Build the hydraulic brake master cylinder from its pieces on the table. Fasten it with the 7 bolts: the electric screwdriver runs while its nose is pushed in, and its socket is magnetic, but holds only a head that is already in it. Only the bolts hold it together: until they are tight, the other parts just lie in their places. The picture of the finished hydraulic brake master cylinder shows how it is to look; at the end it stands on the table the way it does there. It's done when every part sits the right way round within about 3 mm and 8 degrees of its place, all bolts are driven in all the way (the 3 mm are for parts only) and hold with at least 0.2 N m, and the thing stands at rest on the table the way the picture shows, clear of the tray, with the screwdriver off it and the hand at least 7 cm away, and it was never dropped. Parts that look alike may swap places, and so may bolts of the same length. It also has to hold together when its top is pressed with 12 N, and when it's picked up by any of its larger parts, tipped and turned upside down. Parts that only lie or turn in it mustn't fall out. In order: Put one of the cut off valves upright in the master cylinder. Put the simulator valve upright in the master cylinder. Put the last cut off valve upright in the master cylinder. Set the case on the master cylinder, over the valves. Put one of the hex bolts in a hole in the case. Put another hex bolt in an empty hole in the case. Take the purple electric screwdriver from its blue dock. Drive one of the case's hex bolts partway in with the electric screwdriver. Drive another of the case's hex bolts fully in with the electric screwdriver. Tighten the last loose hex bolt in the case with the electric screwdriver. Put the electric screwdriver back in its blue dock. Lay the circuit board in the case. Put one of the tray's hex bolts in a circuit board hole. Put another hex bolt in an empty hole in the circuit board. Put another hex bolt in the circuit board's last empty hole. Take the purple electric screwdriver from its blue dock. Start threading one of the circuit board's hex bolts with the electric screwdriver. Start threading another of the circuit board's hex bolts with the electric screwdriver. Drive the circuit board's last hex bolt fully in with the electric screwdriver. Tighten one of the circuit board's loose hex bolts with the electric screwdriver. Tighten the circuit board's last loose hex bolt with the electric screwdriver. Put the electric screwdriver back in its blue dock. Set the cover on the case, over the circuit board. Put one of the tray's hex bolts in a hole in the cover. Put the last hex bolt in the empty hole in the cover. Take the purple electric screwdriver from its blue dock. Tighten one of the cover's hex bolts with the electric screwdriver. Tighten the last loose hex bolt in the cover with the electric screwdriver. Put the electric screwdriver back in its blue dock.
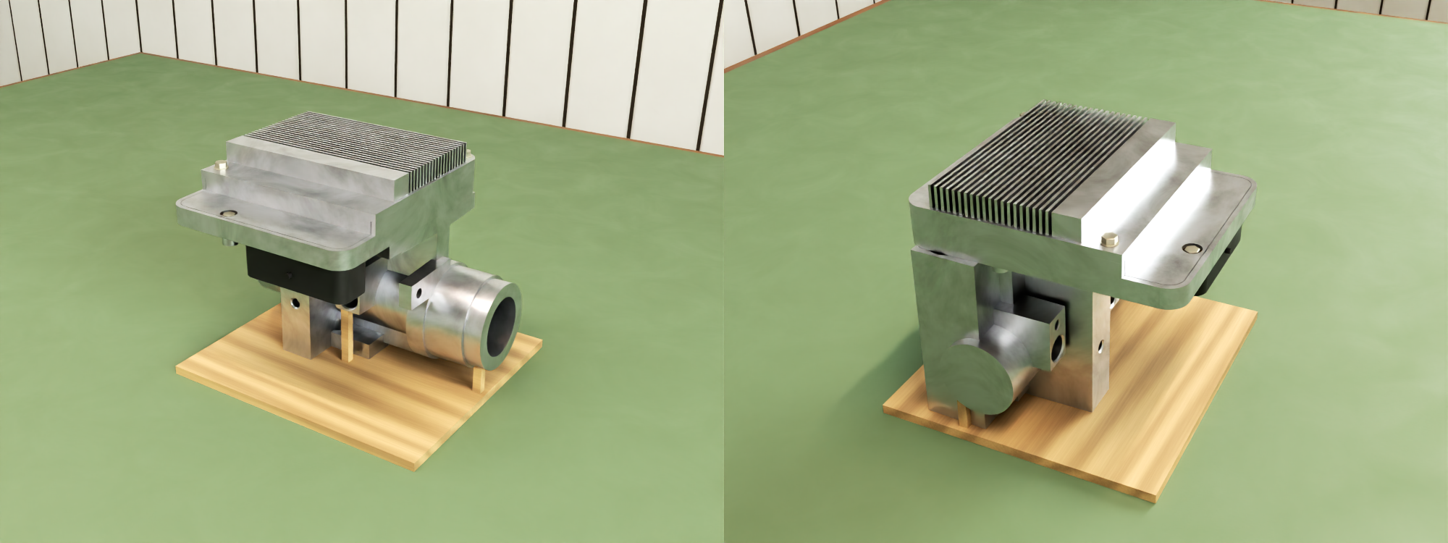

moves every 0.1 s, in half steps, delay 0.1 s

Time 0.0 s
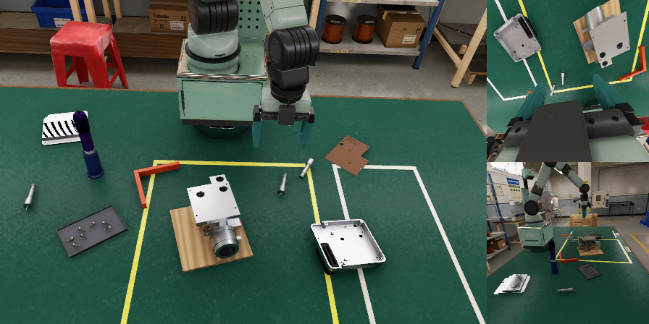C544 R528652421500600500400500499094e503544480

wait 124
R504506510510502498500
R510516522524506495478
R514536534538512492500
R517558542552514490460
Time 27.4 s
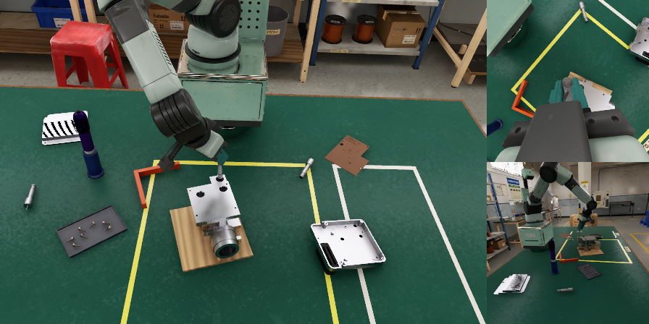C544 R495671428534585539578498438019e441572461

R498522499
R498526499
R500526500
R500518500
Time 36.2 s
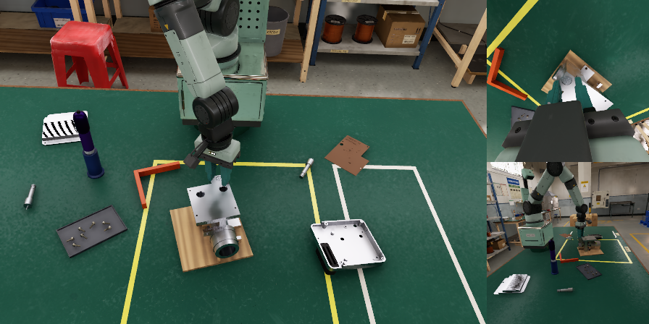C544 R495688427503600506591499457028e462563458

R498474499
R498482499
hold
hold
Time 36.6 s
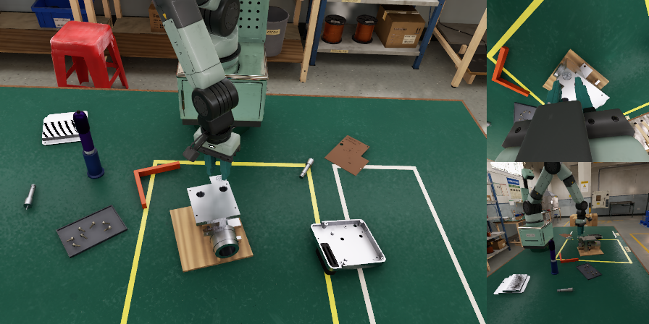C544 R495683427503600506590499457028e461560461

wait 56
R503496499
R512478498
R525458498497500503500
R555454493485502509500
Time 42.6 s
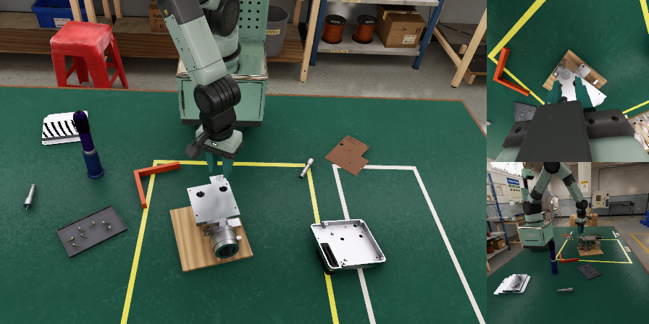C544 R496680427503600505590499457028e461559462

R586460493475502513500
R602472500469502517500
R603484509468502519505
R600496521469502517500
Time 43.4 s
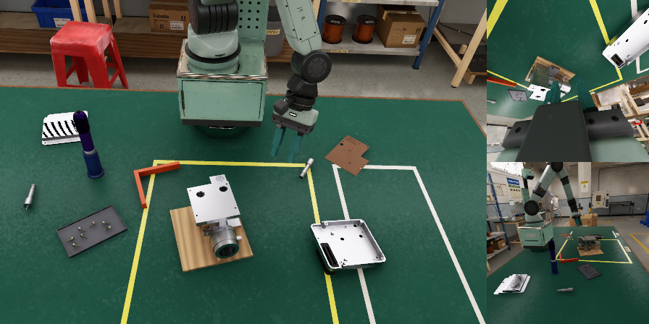C544 R536674434480591464589502455040e508549473

R580522567468504515500
R569526573470502515500
R564530579470502515500
R553538581470502513500
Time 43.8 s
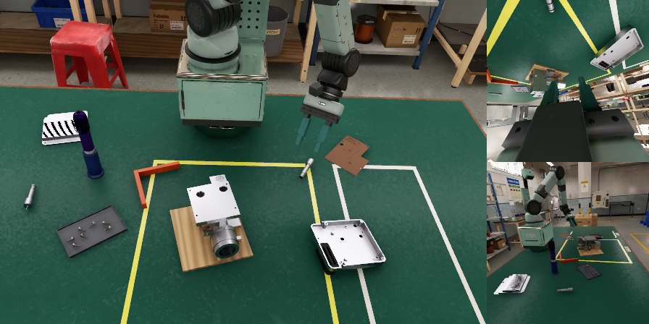C544 R552678449469577444588501453040e533558479

R545550584472502514500
R533560577477502514500
R522570570481500509500
R513584557487500505500
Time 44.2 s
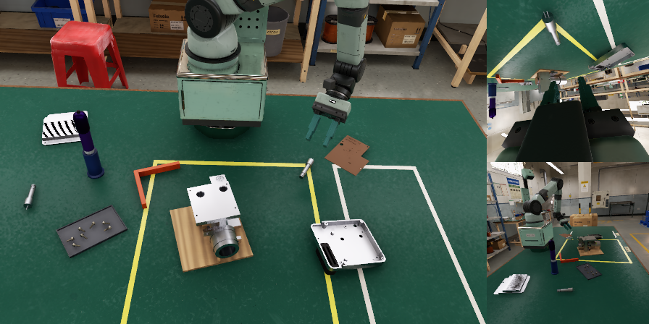C544 R561690466461561431587500451040e557575489

R506590542
R502576525499500502500
R502554512
R501528503
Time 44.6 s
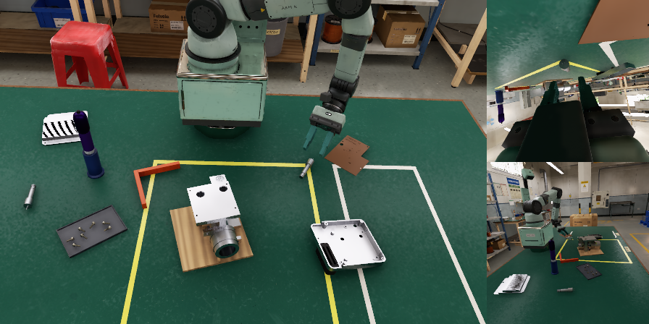C544 R562707474460557428587500451040e569595495

R500508500
hold
hold
hold
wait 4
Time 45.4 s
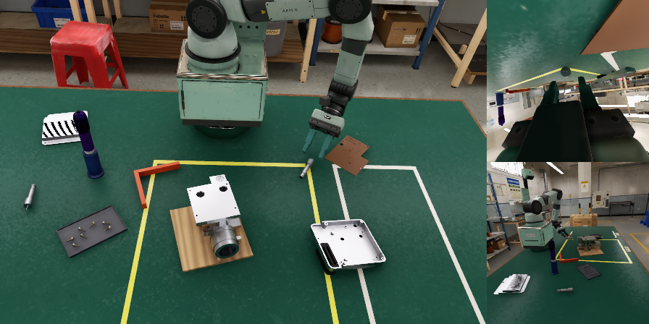C544 R562709474460558429587500451040e570598496

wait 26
R500502500
R499512497
R499522497498500499490
R499526497
R501524498
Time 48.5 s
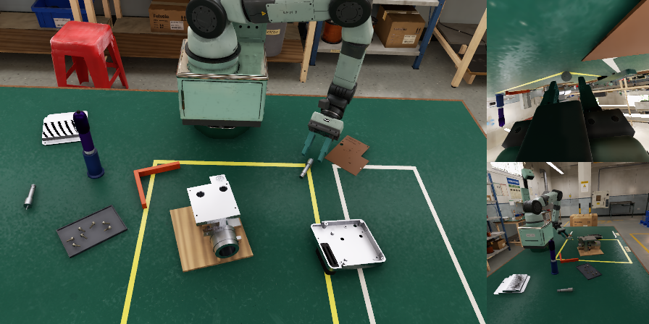C544 R562712474460557428587500451039e571600496

R500514500
hold
hold
R502500501500500500480
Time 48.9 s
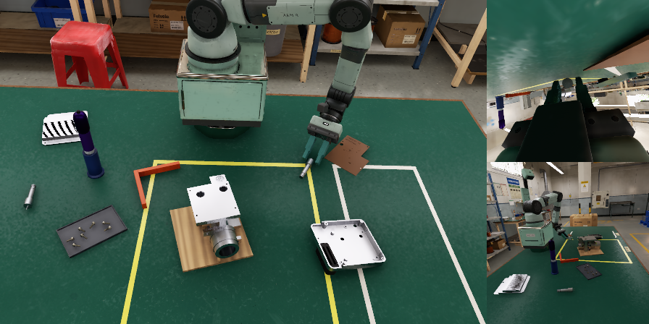C544 R562715474460557428587500451030e572603496

hold
R500500500
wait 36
R500490500
R499468497
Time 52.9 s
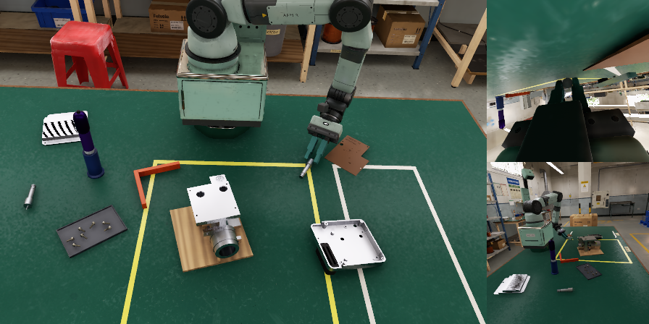C544 R562715474460557428587500451019e572603496

R496444494e481448488
R491422490499504497500
R484414482497512488500
R476418475491528470500
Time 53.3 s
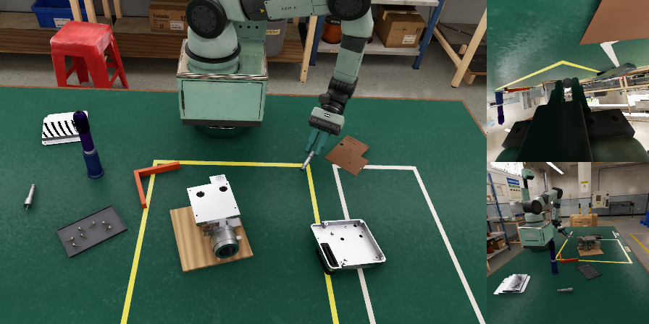C544 R561704472460558429587499451019e568593494

R472434469489540460500
R470448468487544460500
R470460468485546459500
R472468469485546459500
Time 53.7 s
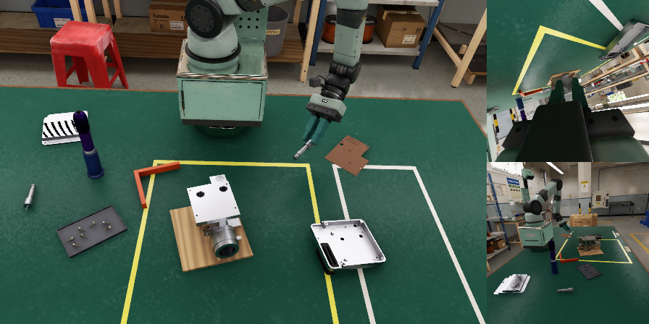C544 R556689466459563435568474431019e557575490

R471472470487548460500
R471474470486550461500
R473476471485550463500
R471478470486548466500
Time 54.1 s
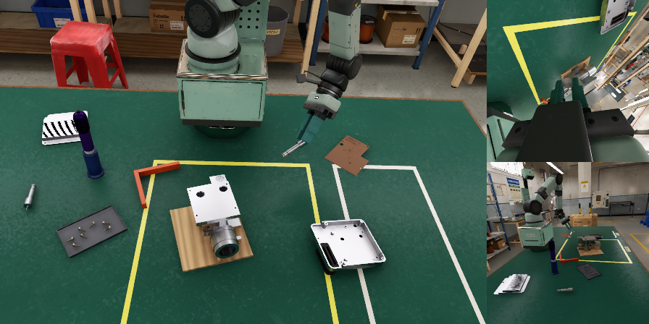C544 R549683460457570443527450418019e547565487

R469480470486550466500
R469482471485552468500
R469482471483554469500
R470482474484554471500
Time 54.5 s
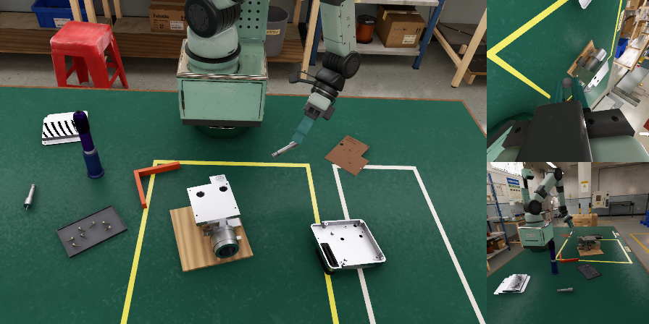C544 R543678453456576452482440422019e539558485

R468484473483556473500
R468486473485554474500
R468486473484556476500
R468484473483556478500
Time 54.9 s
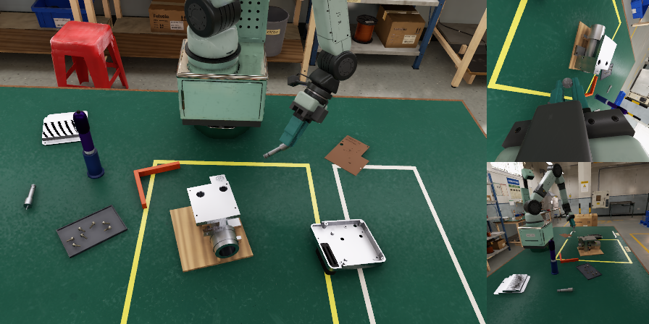C544 R536675447454580462440440446019e531554483

R468486473483556480500
R466488477484556480500
R464488476484558482500
R465488474483558484500
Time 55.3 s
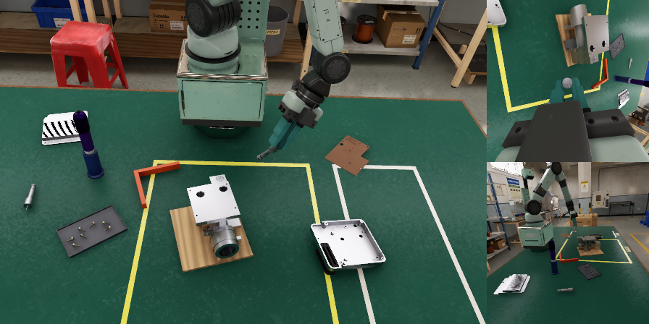C544 R529672442453584472416448485019e525551482

R466488473482560486500e474496485
R463490474483560489500
R463490475482560490500
R463490475482560492500
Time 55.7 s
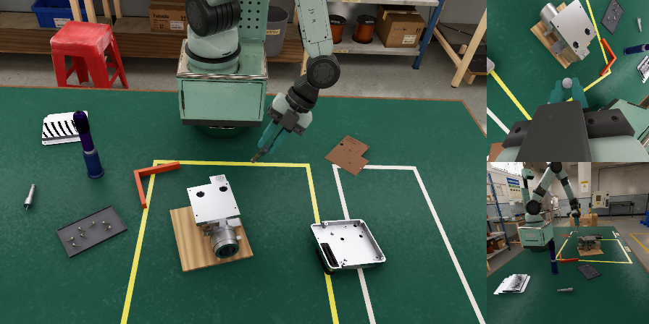C544 R521670436452586482414459531019e520550479

R463490475482560492500
R461492475483560495500
R459492474482560497500
R458492476481560498500
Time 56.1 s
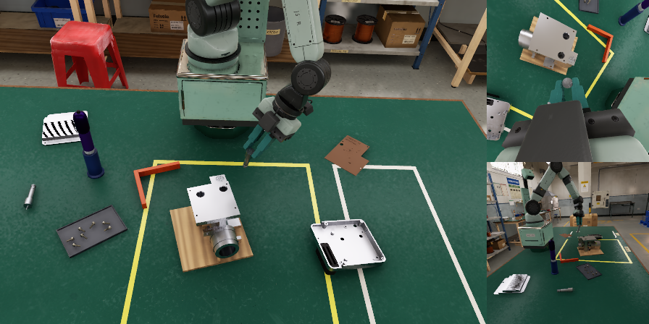C544 R513668430451587493436470571019e517551476

R456490475480560500500
R455492472482562501500
R455494472481560503500
R452496471481560505500
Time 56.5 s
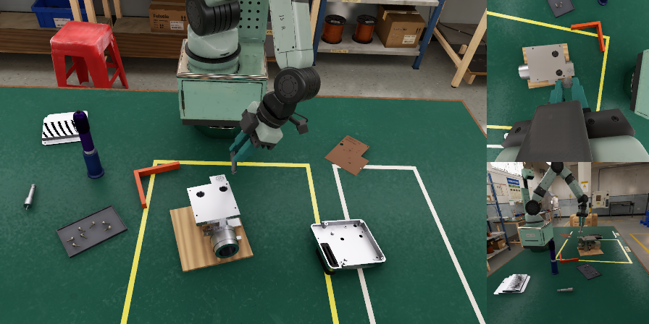C544 R504666425451587504475482595019e516552472

R449500472482558507500
R440506468483556508500
R443514469488542508500
R454522476491522505500
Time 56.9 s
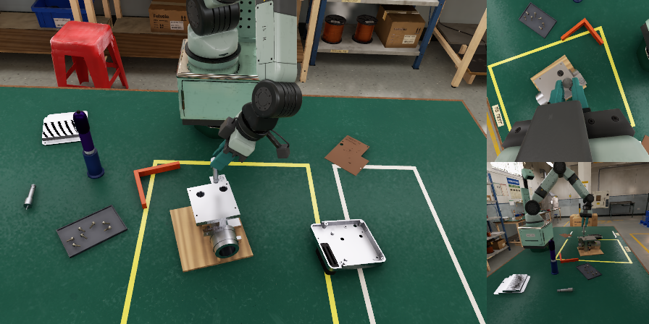C544 R492666418451586514519495598019e514557466

R469522485
R487512495
hold
hold
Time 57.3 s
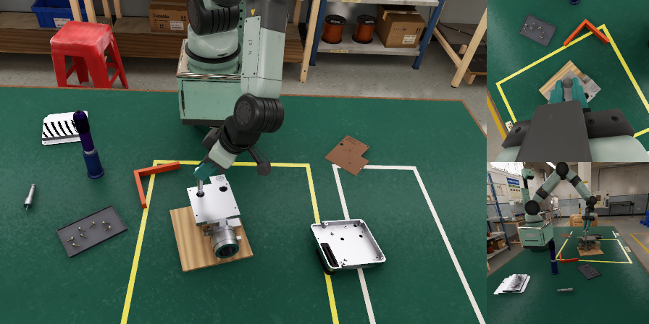C544 R485670415451586515529500596019e514561462

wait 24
R500500500
R500504500503500499500
R499510502
R499518502
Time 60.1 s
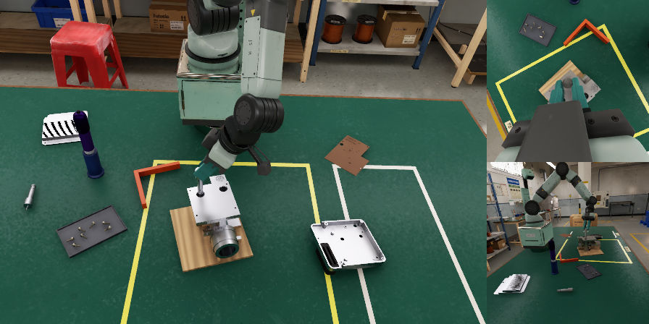C544 R485671415451586516529499596019e513561461

R499526502e497512486
R499528502
R499524502
R500516500
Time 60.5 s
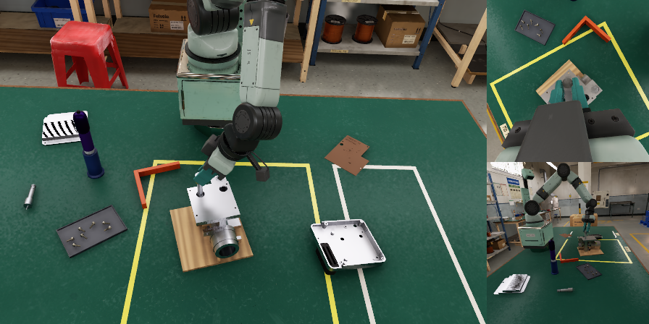C544 R485676415451586516529498596019e513563459

R500506500
hold
hold
hold
hold
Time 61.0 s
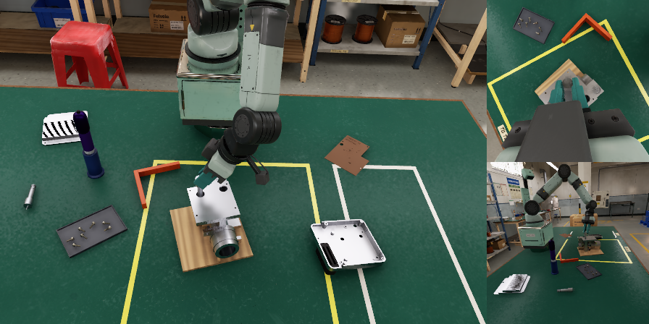C544 R485678415451586516529498596019e514565458

R500500500
R500502500
R501506498
R501506498
R500508500
R500510500
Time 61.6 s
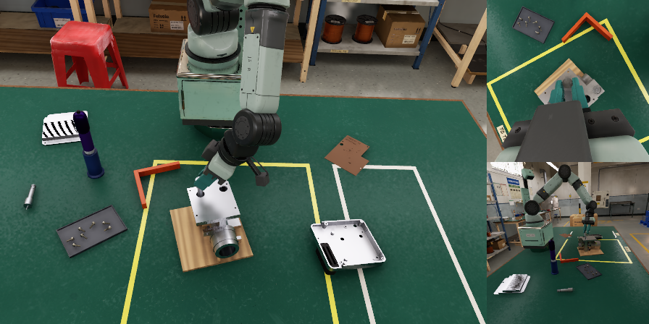C544 R485679415451586516529498596019e514565457

R500510500
R500510500
R500510500
R500510500
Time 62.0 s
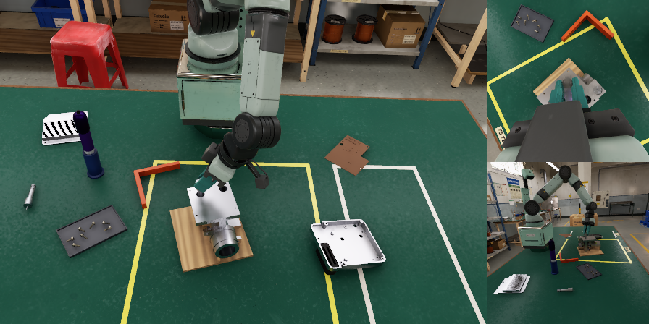C544 R485681415451586516529498596019e514567456

R500510500
R499512502
R499512502
R499512502
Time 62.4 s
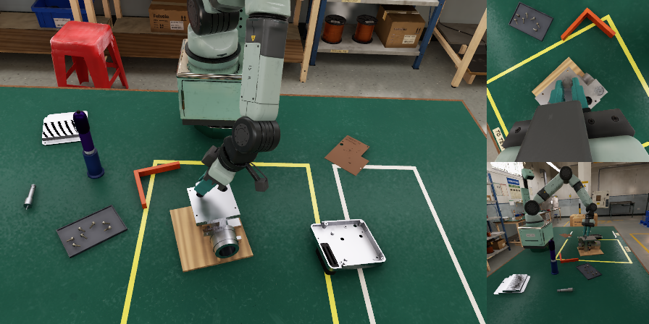C544 R485683415451586516529498596019e515568455

R499510502
R500510500
R500512500
R500512500
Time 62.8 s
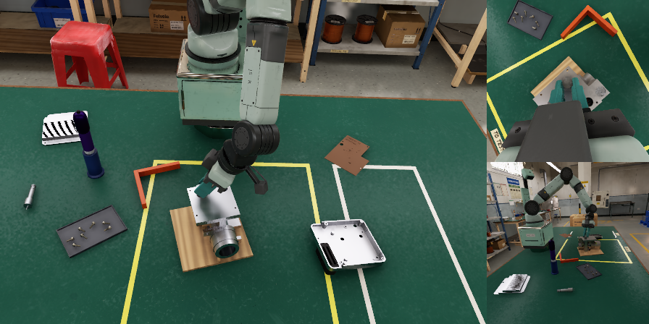C544 R485686415451586516529499596019e516570454

R500500500
hold
hold
hold
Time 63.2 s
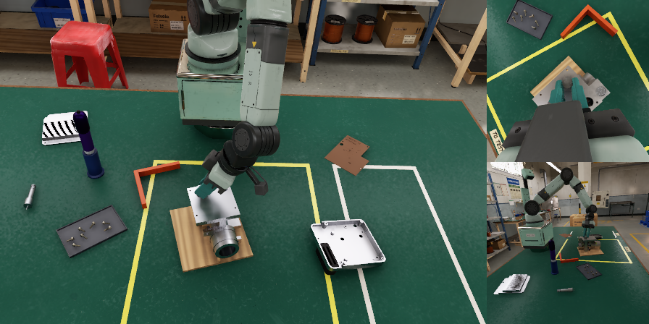C544 R485686415451586516529498596019e516570454

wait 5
R499498502
hold
R501500503
R499500502
R497500501
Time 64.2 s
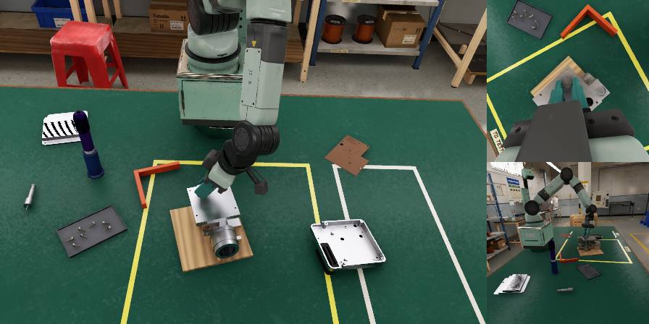C544 R485686415451586516529499596019e516570454

R498500499
R501502498
R503502499
R504502502
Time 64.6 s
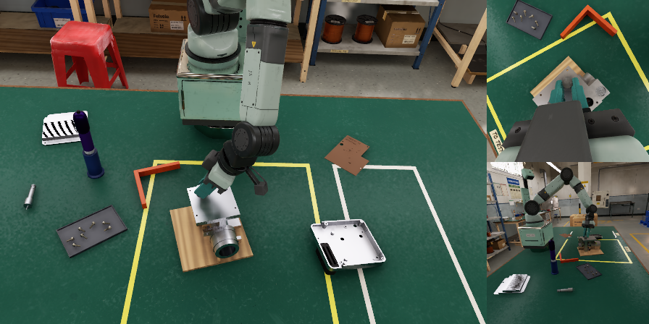C544 R485686415451586516529498596019e516570454

R502502501
R499502502
R499504502
R499506502
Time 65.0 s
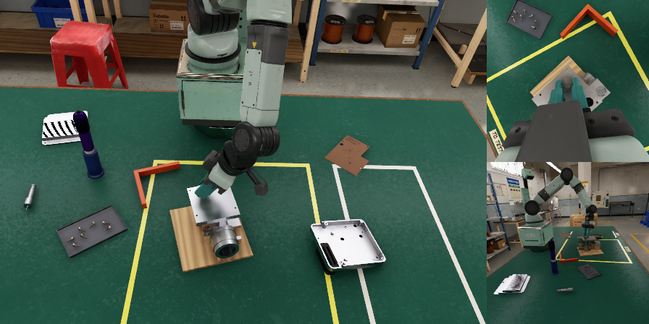C544 R485686415451586516529499596019e516570454

hold
hold
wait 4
R499502502501504498509
R499502502498512495500
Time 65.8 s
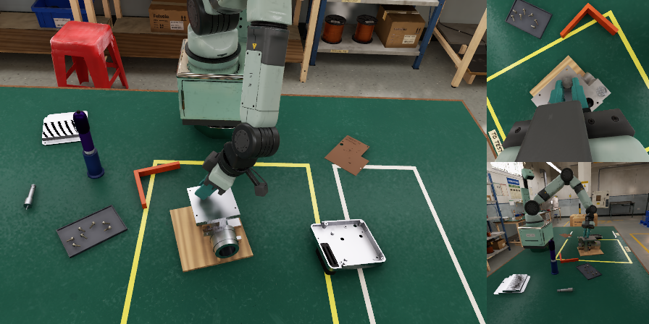C544 R485687415451586516529499596019e516571454

R500502500498522490500
R500504500495530487500
R500504500492536483500
R500504500492538483500
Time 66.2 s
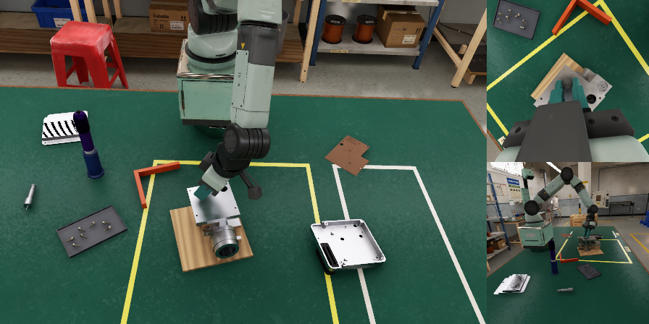C544 R485688415461590521545499589019e512570452

R500504500491538485500
R500502500488538486500
R498502499488538486500
R499502497486538487500
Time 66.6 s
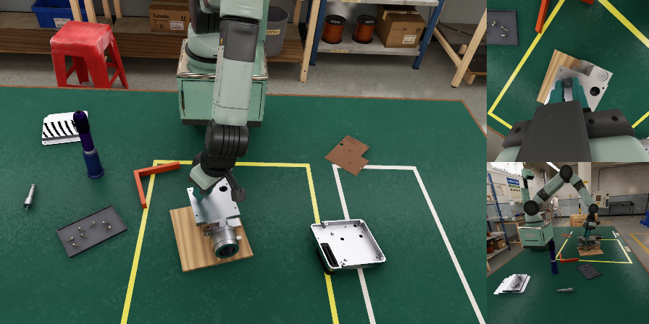C544 R485688415478595522568499574019e504568452

R499502497485538489500
R499502497485538489500
R499502497485538489500
R497502497484536491500
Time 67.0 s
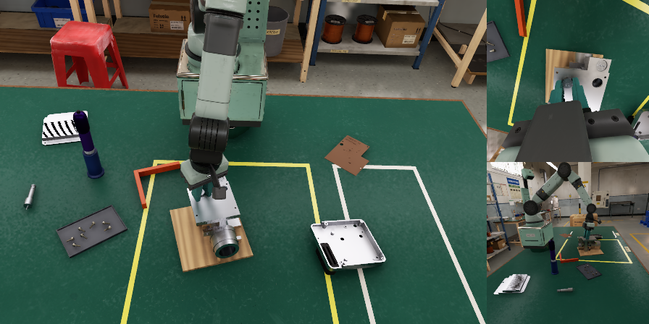C544 R485689414492598516586499551019e498566452

R496502498487530495500
R496500498488524497500e482490506
R496500498492516499500
hold
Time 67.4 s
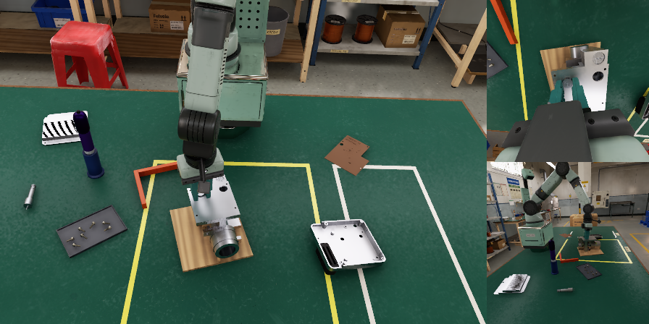C544 R485689414499600507595499532019e494563454

hold
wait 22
R498500499500498500514
R498500499500498500509
hold
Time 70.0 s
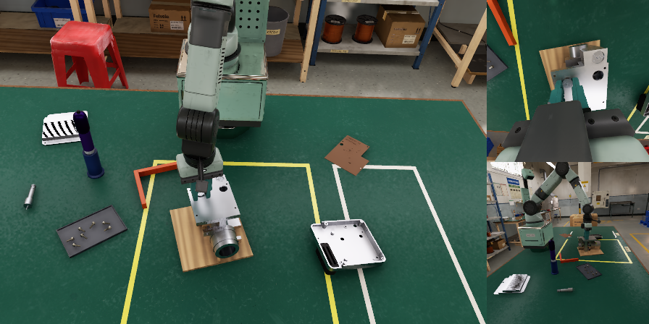C544 R485689414499600507595499531023e493563454

hold
hold
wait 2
R500488500
R500476500
